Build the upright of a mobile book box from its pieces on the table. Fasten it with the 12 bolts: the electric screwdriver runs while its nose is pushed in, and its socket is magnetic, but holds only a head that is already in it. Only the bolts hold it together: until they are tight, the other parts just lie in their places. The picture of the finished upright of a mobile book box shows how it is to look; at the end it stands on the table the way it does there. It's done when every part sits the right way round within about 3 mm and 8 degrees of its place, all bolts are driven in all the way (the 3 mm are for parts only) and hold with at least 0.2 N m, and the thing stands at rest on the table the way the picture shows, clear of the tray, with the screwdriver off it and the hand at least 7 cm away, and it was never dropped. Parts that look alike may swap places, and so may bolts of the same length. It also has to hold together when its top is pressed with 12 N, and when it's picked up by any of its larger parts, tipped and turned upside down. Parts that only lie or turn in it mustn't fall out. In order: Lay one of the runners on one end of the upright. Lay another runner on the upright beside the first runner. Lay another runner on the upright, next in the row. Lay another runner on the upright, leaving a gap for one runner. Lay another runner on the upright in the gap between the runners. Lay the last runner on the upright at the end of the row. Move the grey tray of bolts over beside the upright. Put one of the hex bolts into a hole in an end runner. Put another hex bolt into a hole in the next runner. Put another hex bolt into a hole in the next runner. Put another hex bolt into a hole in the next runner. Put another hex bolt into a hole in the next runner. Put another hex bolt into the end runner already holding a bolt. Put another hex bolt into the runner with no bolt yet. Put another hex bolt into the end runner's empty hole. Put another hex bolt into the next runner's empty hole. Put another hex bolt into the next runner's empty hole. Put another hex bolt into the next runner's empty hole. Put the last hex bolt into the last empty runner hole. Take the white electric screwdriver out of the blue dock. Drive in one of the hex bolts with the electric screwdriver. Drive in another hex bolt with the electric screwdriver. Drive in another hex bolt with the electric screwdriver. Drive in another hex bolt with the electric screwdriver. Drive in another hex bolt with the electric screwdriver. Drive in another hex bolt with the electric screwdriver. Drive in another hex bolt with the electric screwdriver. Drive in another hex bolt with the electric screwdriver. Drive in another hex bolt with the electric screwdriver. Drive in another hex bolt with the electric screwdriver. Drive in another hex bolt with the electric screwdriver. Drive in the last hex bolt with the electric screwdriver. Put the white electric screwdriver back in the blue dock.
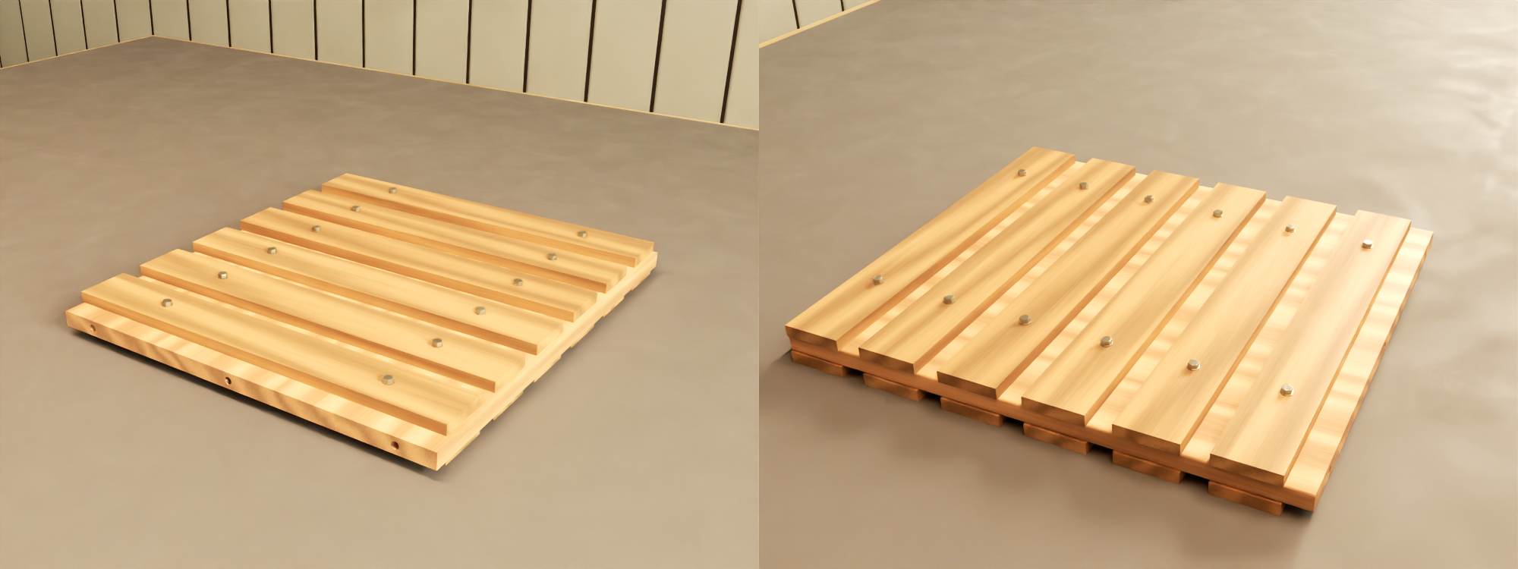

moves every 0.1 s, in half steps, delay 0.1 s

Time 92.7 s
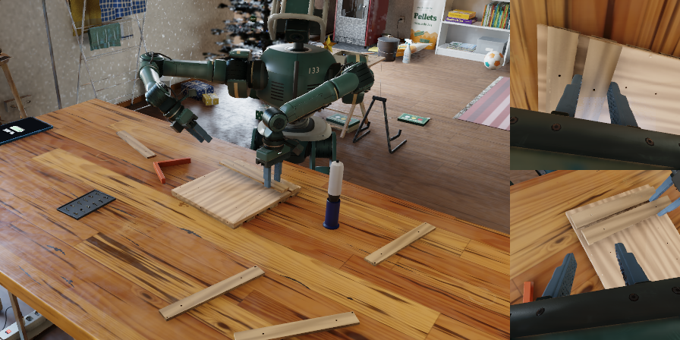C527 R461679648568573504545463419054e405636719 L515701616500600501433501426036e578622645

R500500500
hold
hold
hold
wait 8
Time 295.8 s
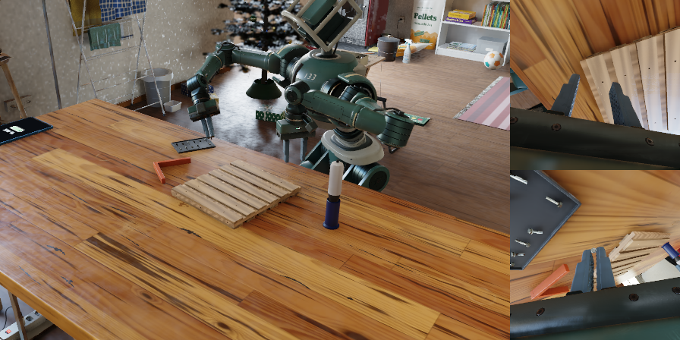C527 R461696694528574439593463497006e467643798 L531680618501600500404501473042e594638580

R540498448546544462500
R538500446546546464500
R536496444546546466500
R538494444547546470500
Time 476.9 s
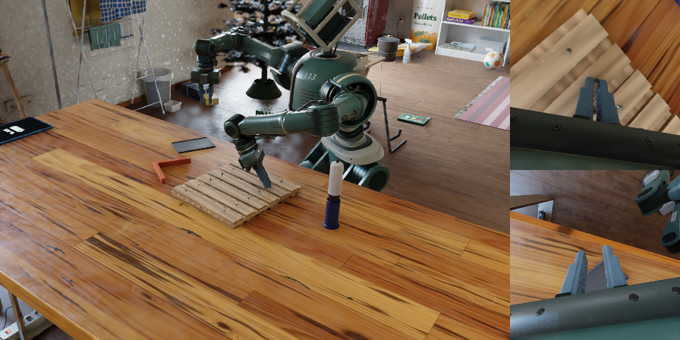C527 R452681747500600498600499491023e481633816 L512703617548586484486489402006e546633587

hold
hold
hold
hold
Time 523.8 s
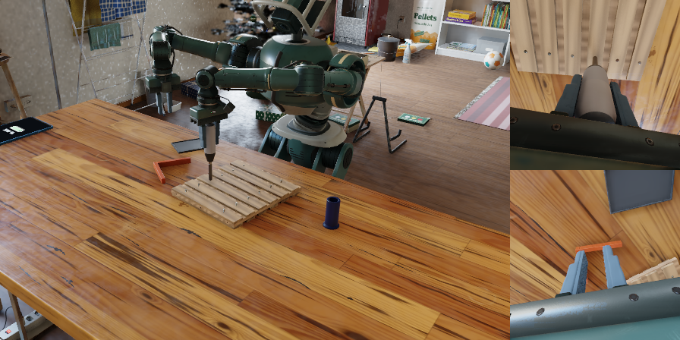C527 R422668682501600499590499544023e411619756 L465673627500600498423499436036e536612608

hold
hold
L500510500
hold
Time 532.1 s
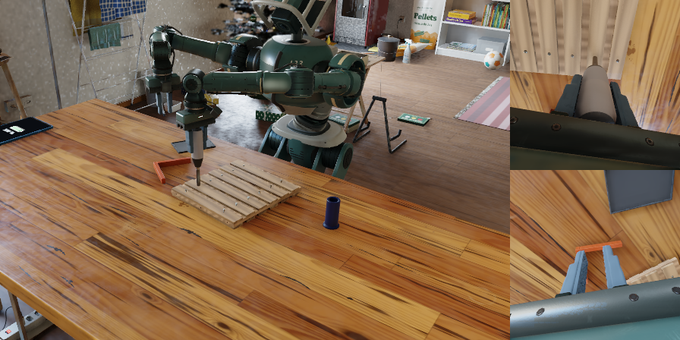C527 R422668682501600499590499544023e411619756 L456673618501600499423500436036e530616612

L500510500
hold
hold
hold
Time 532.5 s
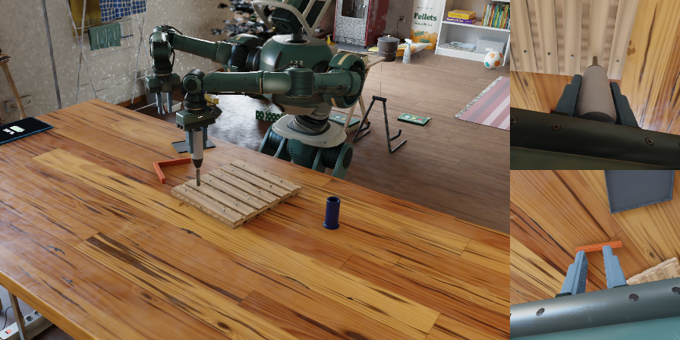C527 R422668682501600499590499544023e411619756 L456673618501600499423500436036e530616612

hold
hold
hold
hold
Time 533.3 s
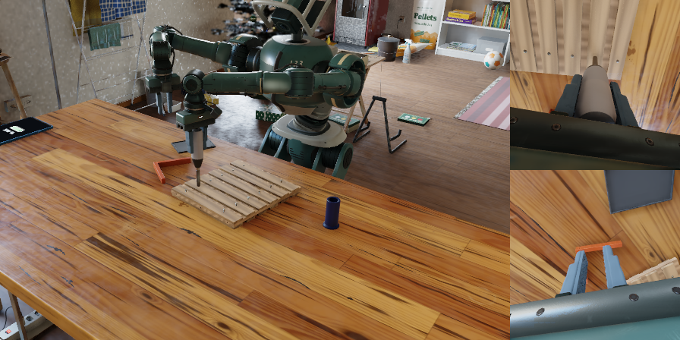C527 R422668682501600499590499544023e411619756 L456673618501600499423500436036e530616612

hold
hold
hold
hold
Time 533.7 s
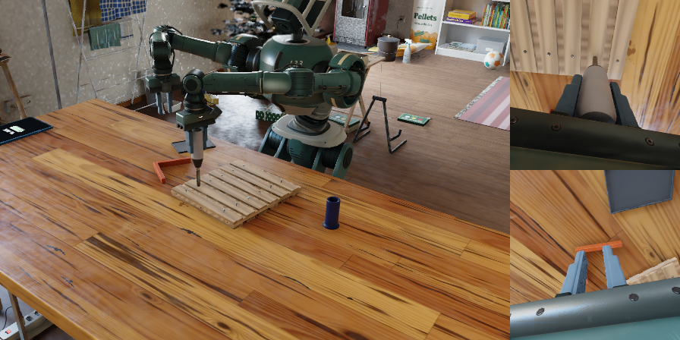C527 R422668682501600499590499544023e411619756 L456673618501600499423500436036e530616612

hold
hold
hold
hold
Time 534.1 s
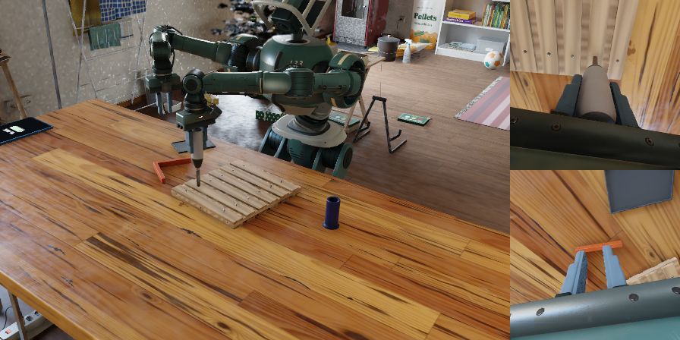C527 R422668682501600499590499544023e411619756 L456673618501600499423500436036e530616612

hold
hold
L500506500
L500494500
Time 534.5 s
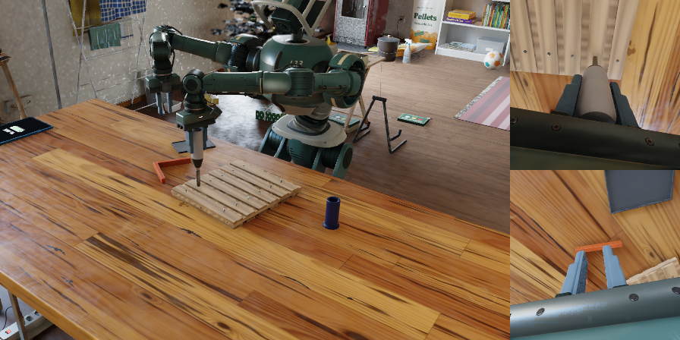C527 R422668682501600499590499544023e411619756 L456673618501600499423500436036e530616612

L498480498
L489474487
L475470475
L465484466
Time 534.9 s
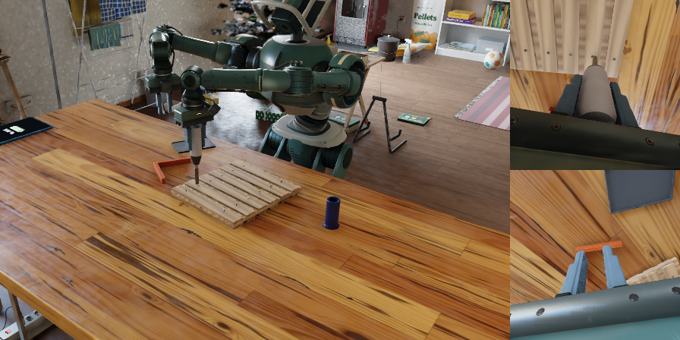C527 R422668681501600499590499544023e411619756 L454669616501600499423500436036e529615613

L462494462
L471502471
L485508481
L494510492
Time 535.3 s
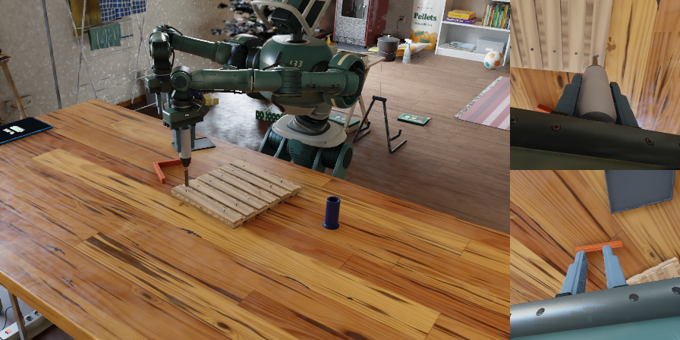C527 R422668681501600499590499544023e411619756 L447669609501600499423500436036e521617620

L498506498
L500504500
L500504500
L500502498
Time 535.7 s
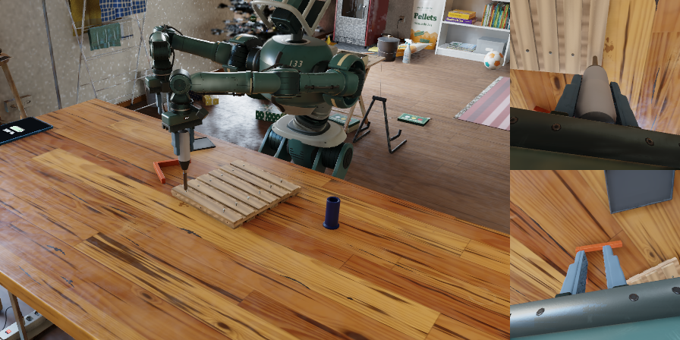C527 R422668681501600499590499544023e411619756 L447671608501600499423500436036e520619620

hold
hold
L504500500
L504500502
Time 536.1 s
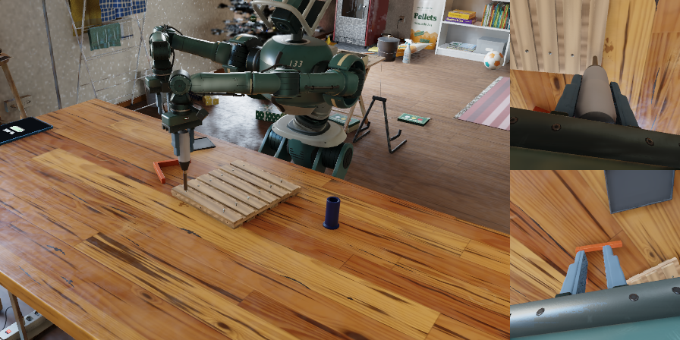C527 R422668681501600499590499544023e411619756 L447671608501600499423500436036e520619620

L504500502
L500500504
hold
L496498502
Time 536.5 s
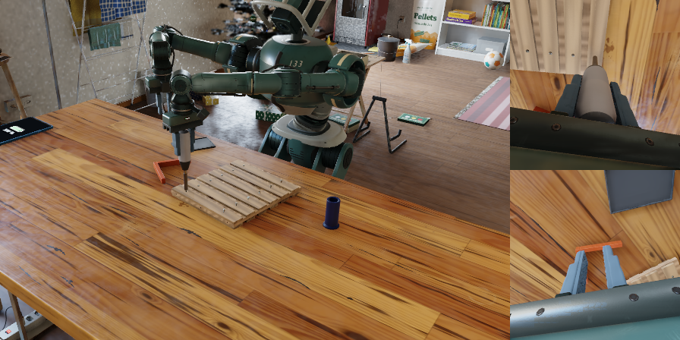C527 R422668681501600499590499544023e411619756 L447671608500600498423499436036e521618619

hold
L500498500
L502498498
L502502498
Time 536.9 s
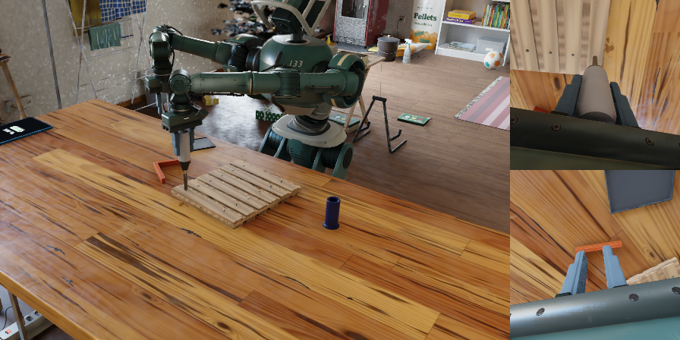C527 R422668681501600499590499544023e411619756 L447671608501600498423500436036e520619620

L500506500
L500508500
L500512500
hold
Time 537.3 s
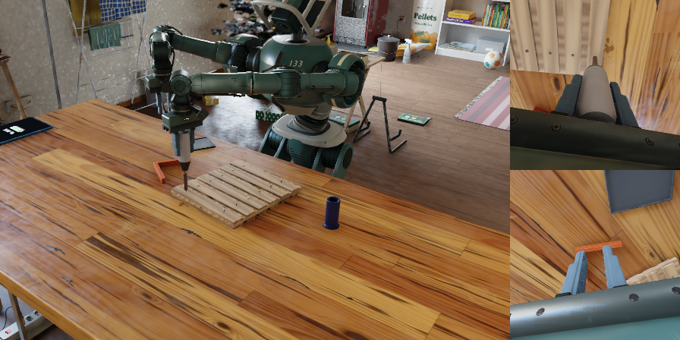C527 R422668682501600499590499544023e411619756 L447671608501600499423499436036e521619620

L500510500
hold
hold
hold
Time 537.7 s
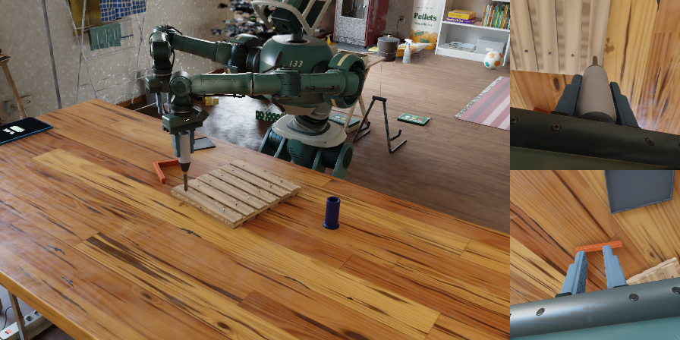C527 R422668682501600499590499544023e411619756 L447672608500600499423499436036e521619620

hold
hold
hold
L500508500
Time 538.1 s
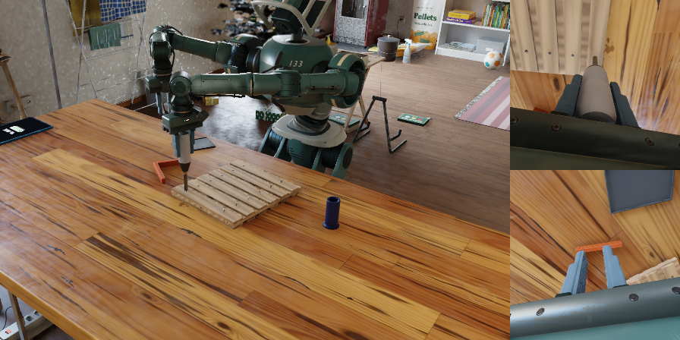C527 R422668682501600499590499544023e411619756 L447672608501600499423499436036e521619620

hold
hold
L500508498
hold
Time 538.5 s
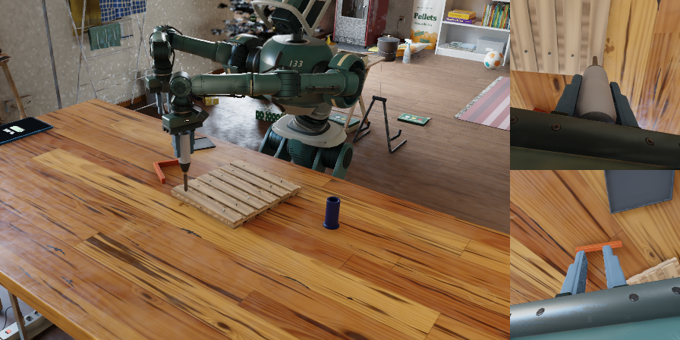C527 R422668682501600499590499544023e411619756 L447672608501600498423499436036e521619620

hold
L500508500
hold
L500508500
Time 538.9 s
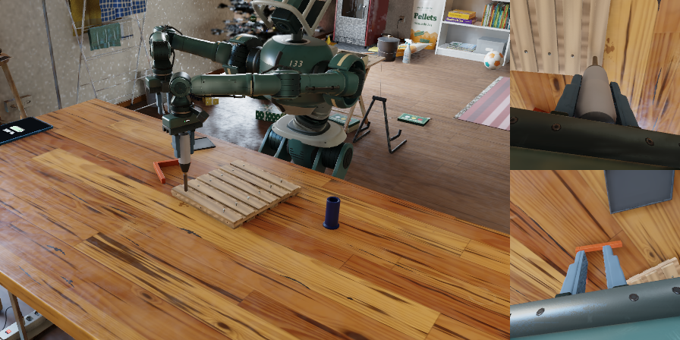C527 R422668682501600499590499544023e411619756 L447673608500600499423499436036e521619620

hold
L500508500
L500510500
hold
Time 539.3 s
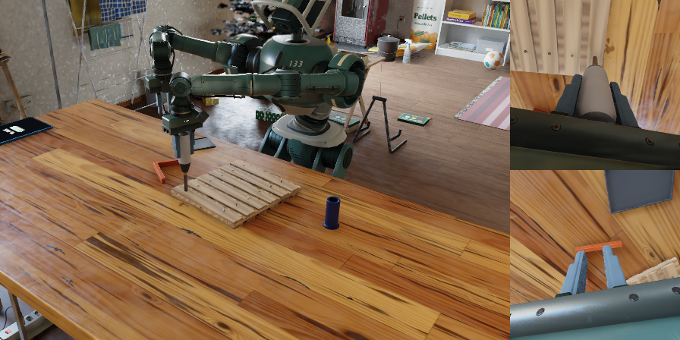C527 R422668682501600499590499544023e411619756 L447673608500600498423499436036e521620620

hold
hold
L500508500
hold
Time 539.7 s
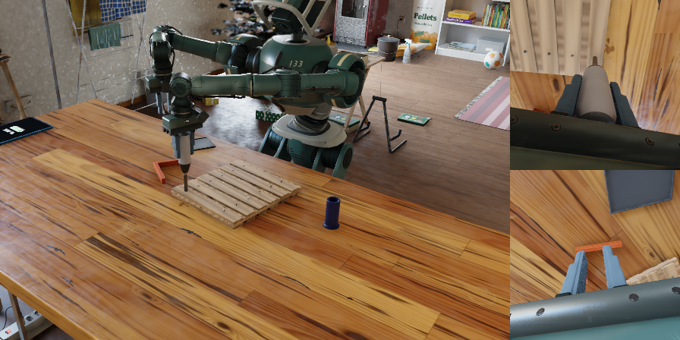C527 R422668682501600499590499544023e411619756 L447673608501600498423499436036e521620620

hold
L502508500
hold
hold
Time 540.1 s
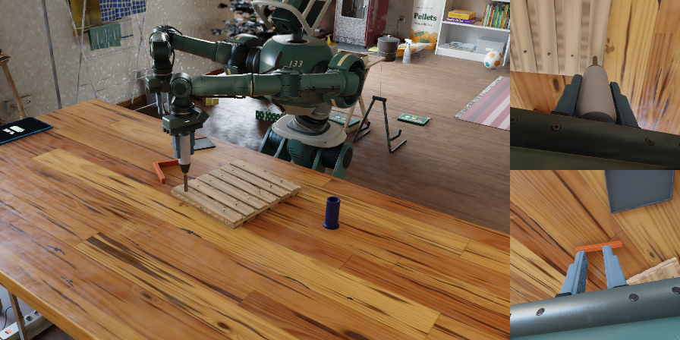C527 R422668682501600499590499544023e411619756 L447673608500600498423499436036e521620619

L500508500
hold
hold
hold
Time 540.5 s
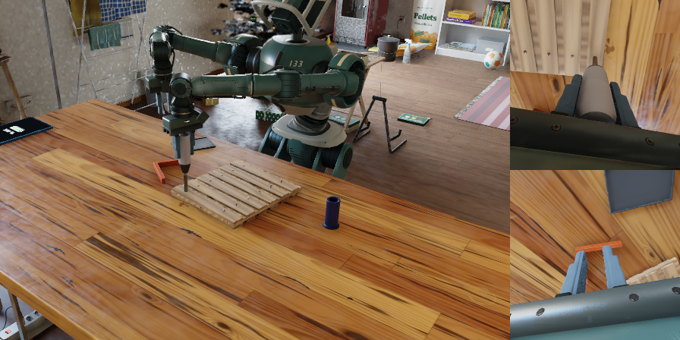C527 R422668682501600499590499544023e411619756 L447673608500600498423499436036e521620619

hold
hold
hold
hold
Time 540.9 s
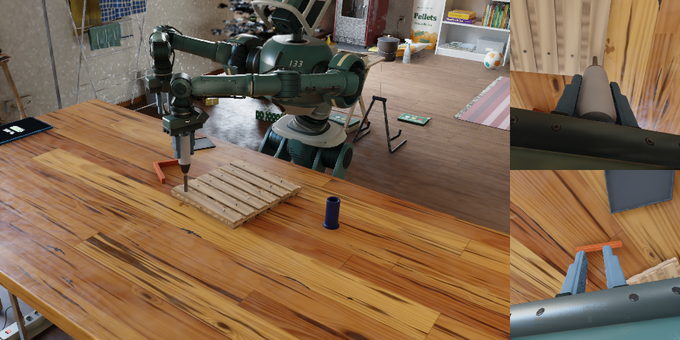C527 R422668682501600499590499544023e411619756 L447673608500600498423499436036e521620619

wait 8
L500500500
L500484500
L506472492
L521466477
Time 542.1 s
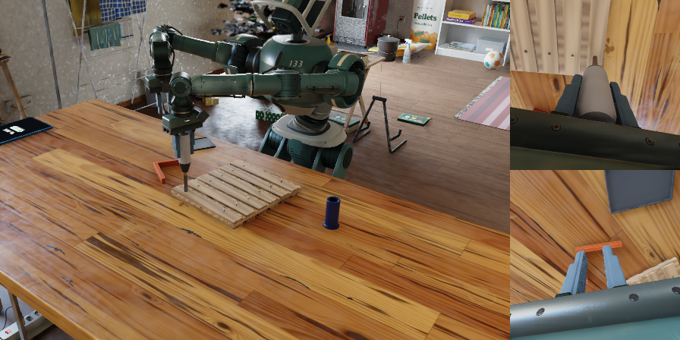C527 R422668681501600499590499544023e411619756 L447672608501600499423500436036e521619620

L536474462
L546488450
L550496444
L553498442
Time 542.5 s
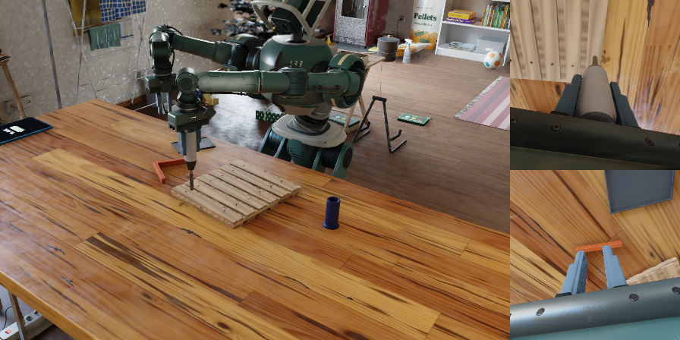C527 R422668681501600499590499544023e411619756 L454668601500600499423499436036e527616614

L551496442
L550496444
L548498444
L548500444
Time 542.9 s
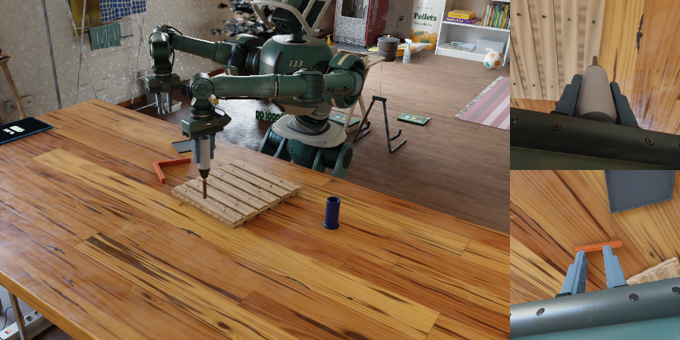C527 R422668681501600499590499544023e411619756 L465668588500600499423500436036e537616606

L544500452e535494483
L534496465
L519494479
L508496490
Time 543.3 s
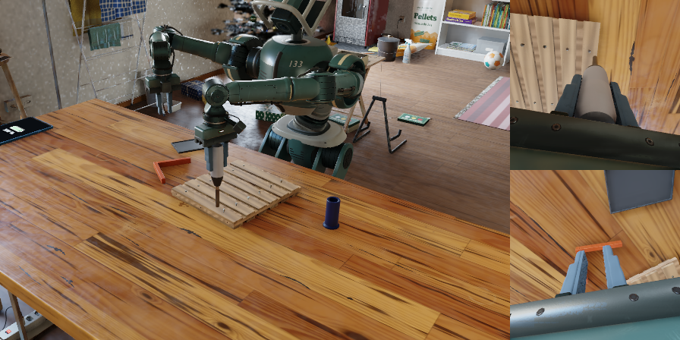C527 R422668681501600499590499544023e411620756 L474668578501600499423500436036e545616603

hold
hold
hold
hold
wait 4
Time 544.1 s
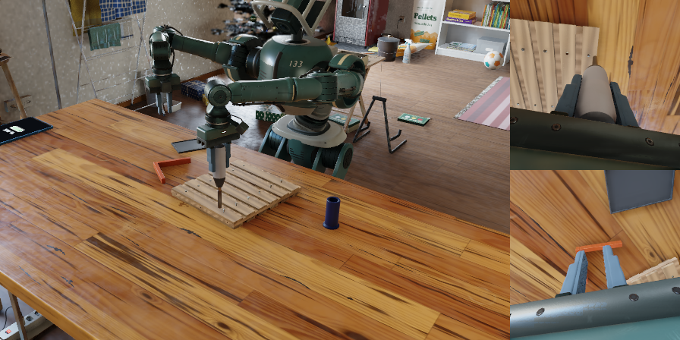C527 R422668681501600499590499544023e411619756 L475668577501600499423500436036e546616602

hold
L506498506
L513500513
L513504513
L510510508
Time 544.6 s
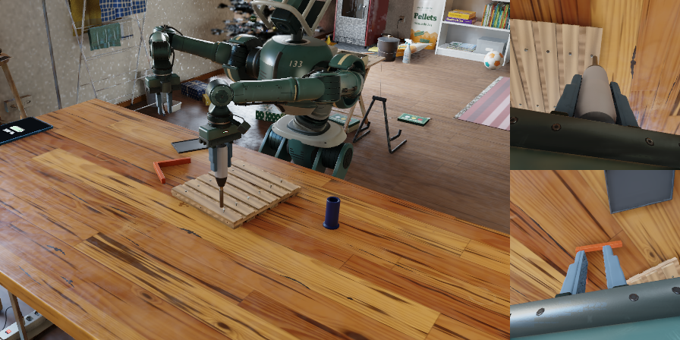C527 R422668681501600499590499544023e411619756 L477668578501600499423499436036e548615601

L506512504
L504508502
L502504500
L500504500
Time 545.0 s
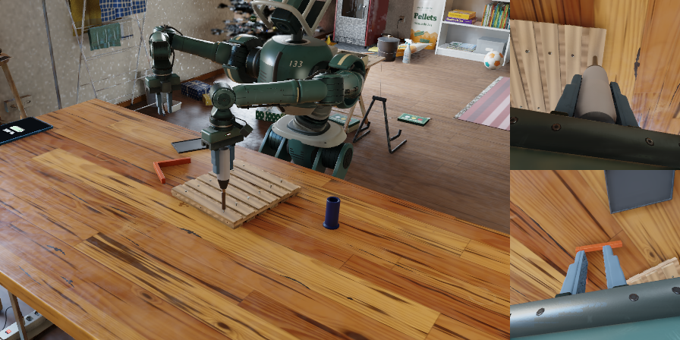C527 R422668681501600499590499544023e411620756 L478671579501600499423500436036e550616600

hold
L498502498
L500502498
L502498500
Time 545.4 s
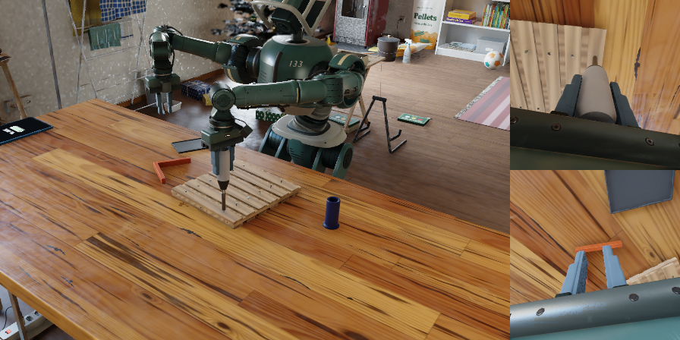C527 R422668681501600499590499544023e411619756 L478671579501600499423500436036e549616600

L504496502
L504496504
L502498504
L498498504
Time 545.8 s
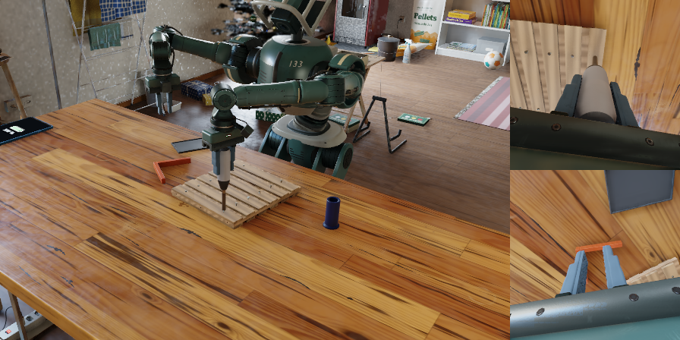C527 R422668681501600499590499544023e411620756 L478671579500600498423499436036e551616600

hold
L496498502
L498498500
L502498500
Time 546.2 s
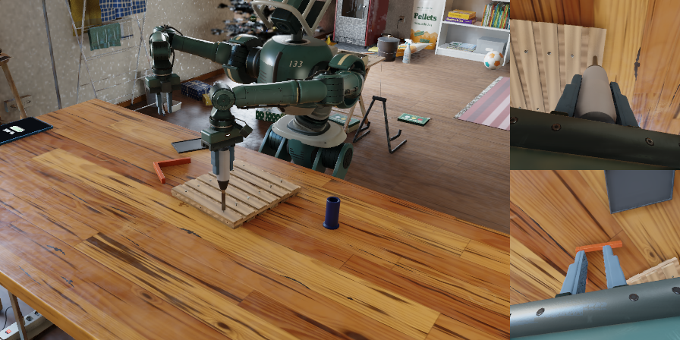C527 R422668681501600499590499544023e411620756 L478671579501600498423499436036e550616600

L502500500
L500504500
L500508500
L500510500
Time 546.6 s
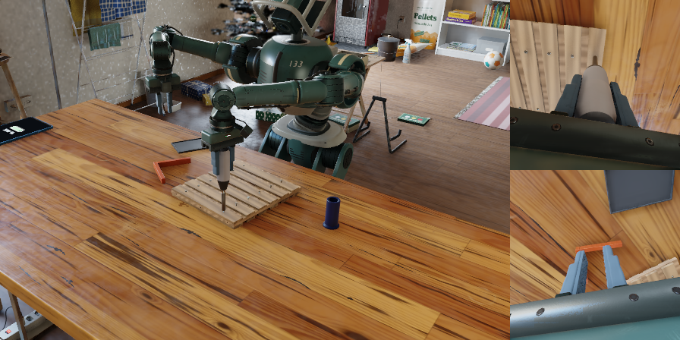C527 R422668682501600499590499544023e411619756 L478671579501600498423499436036e550617600

L500512498
hold
hold
hold
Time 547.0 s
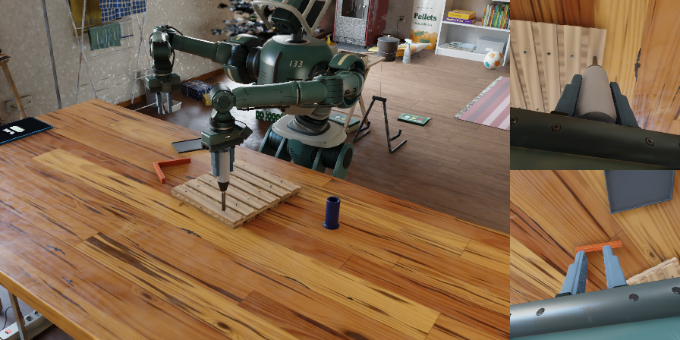C527 R422668682501600499590499544023e411619756 L478672579501600499423500436036e550617600

hold
hold
hold
hold
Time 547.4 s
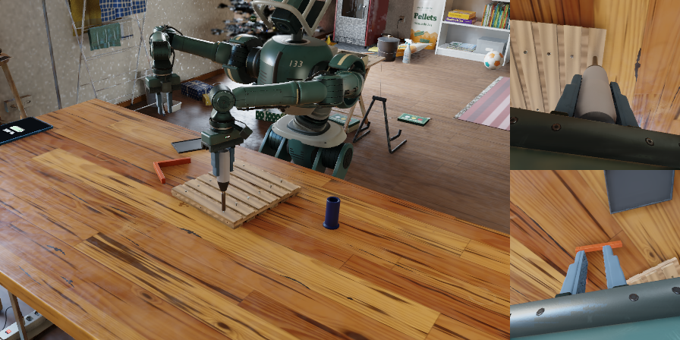C527 R422668682501600499590499544023e411620756 L478672579501600499423500436036e549617600

L500510500
hold
hold
hold
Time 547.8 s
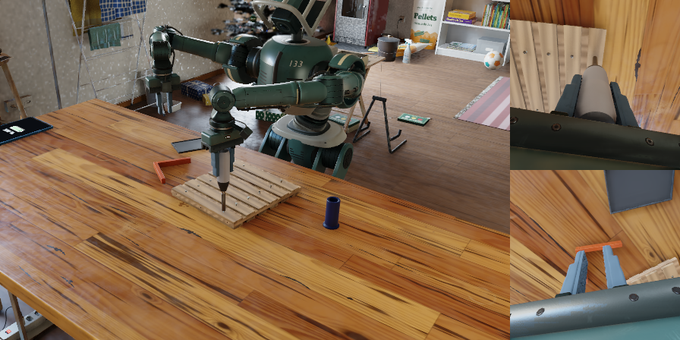C527 R422668682501600499590499544023e411620756 L478672579501600498423500436036e550617600

hold
hold
L500510498
hold
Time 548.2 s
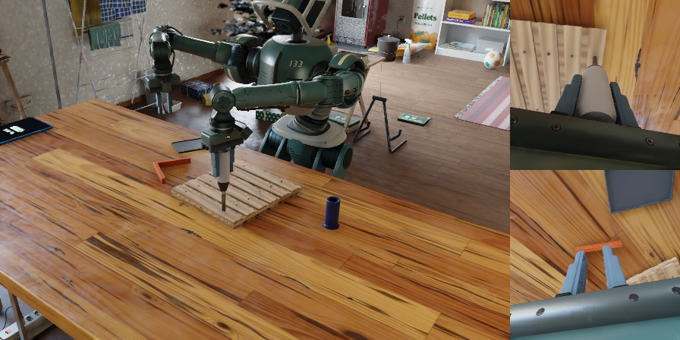C527 R422668682501600499590499544023e411620756 L478673579501600499423500436036e549617600

hold
hold
hold
hold
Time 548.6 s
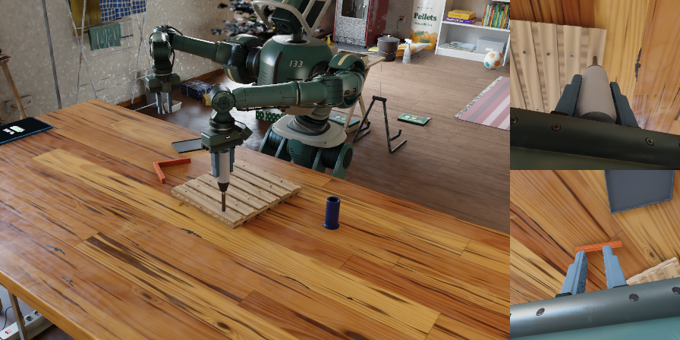C527 R422668682501600499590499544023e411620756 L478673579501600499423500436036e549617600

hold
hold
L500510500
hold
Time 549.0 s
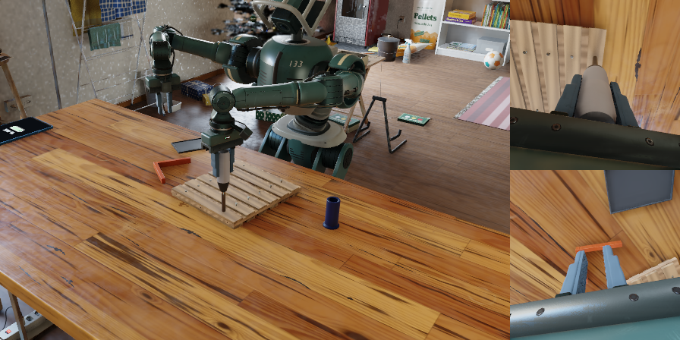C527 R422668682501600499590499544023e411620756 L478673579501600499423500436036e549617600

hold
L500510500
hold
L500510500
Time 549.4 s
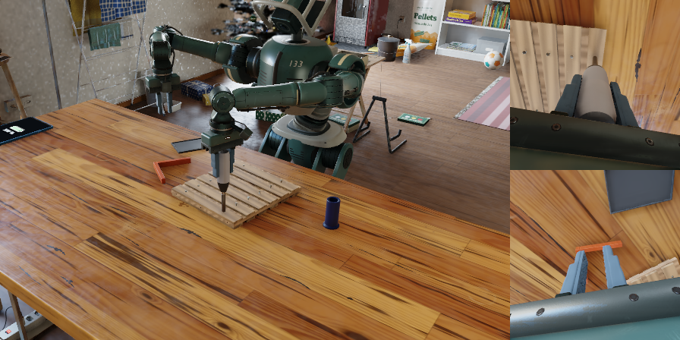C527 R422668682501600499590499544023e411619756 L478673579501600498423500436036e550617600

hold
hold
hold
hold
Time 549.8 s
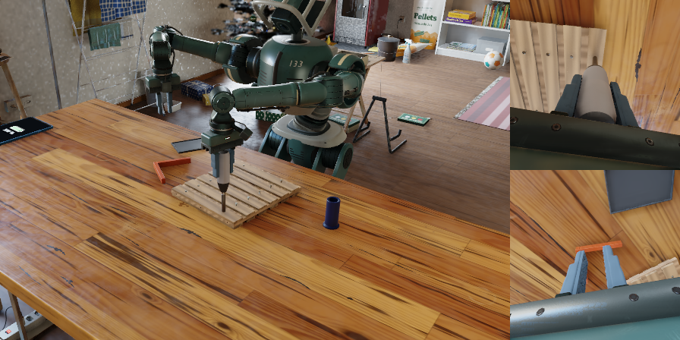C527 R422668682501600499590499544023e411619756 L478673579501600498423500436036e549617600

hold
L500510500
hold
hold
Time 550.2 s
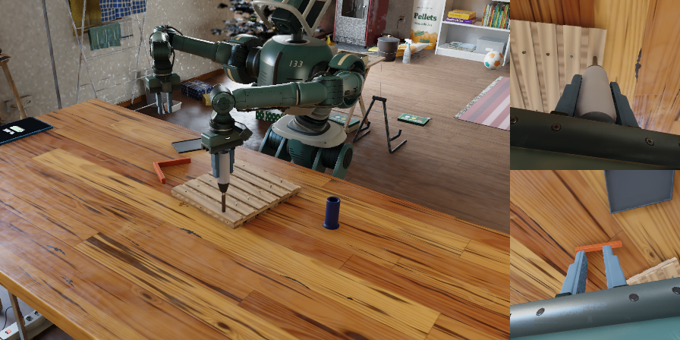C527 R422668682501600499590499544023e411620756 L478673579501600498423500436036e550618600

hold
hold
hold
hold
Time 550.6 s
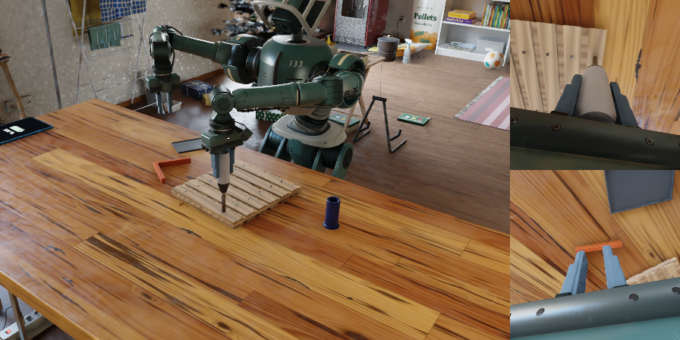C527 R422668682501600499590499544023e411619756 L478673579501600499424500435036e550618600

hold
hold
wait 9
L500506500
L500496500
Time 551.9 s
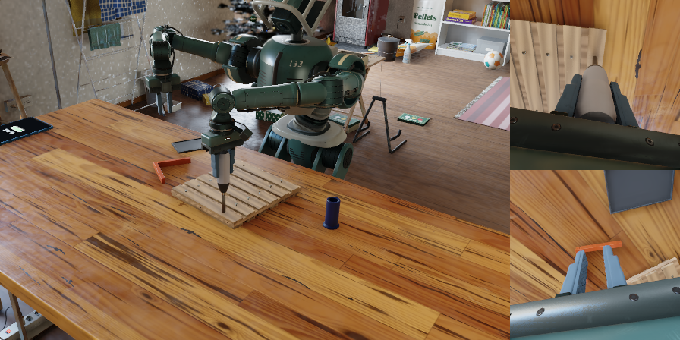C527 R422668682501600499590499544023e411619756 L478673579501600498423500436036e550618600

L500482500
L510476510
L523468523
L533480535
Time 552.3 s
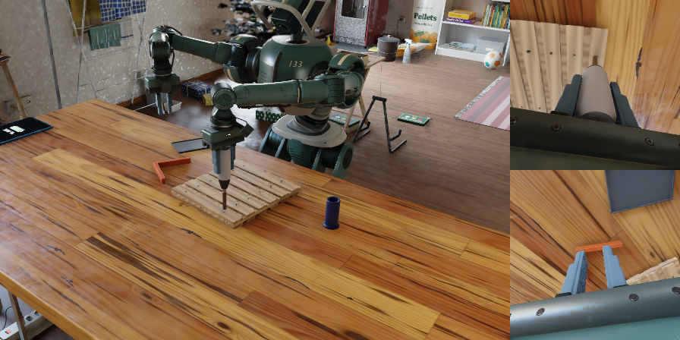C527 R422668681501600499590499544023e411620756 L479670581501600499423500436036e551616600

L536494540
L531502533
L519504523
L508506510
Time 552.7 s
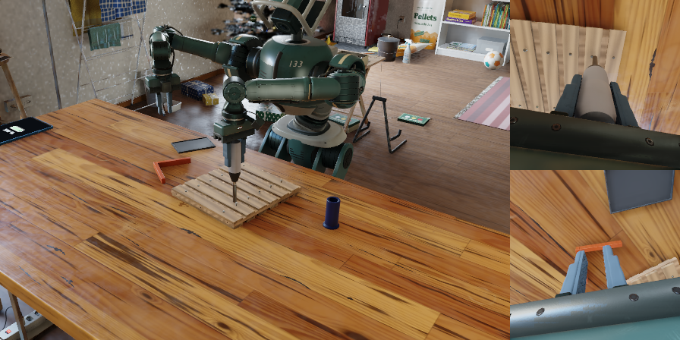C527 R422668681501600499590499544023e411619756 L486669588501600499423499436036e560614598

L502508502
L502506500
L502504500
L500500498
